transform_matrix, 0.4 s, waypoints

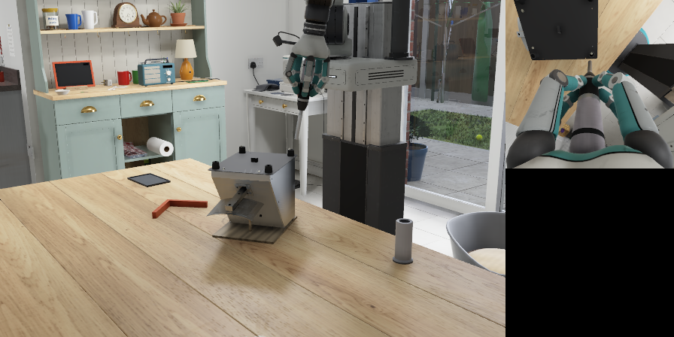R 315 202 375, 10 -12 -99, -94 33 -13, 25, tips 0 -21 146, 19 -6 147, 12 16 146, -12 16 147, -20 -7 147. Base. Camera 1339 1481 571, -54 -81 -24, -83 56 -2
matrix: -0.340 -0.935 0.099 0.315 -0.937 0.327 -0.122 0.202 0.082 -0.134 -0.988 0.375; gripper: 0.025; thumb: 0.000 -0.021 0.146; index: 0.019 -0.006 0.147; middle: 0.012 0.016 0.146; ring: -0.012 0.016 0.147; little: -0.020 -0.007 0.147
base: 0.000 0.000 0.000

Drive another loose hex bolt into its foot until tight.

matrix: -0.332 -0.939 0.094 0.311 -0.939 0.320 -0.124 0.201 0.086 -0.129 -0.988 0.358; gripper: 0.010; thumb: -0.002 -0.002 0.134; index: -0.007 0.001 0.130; middle: -0.001 -0.001 0.134; ring: 0.002 -0.009 0.129; little: 0.009 0.002 0.128
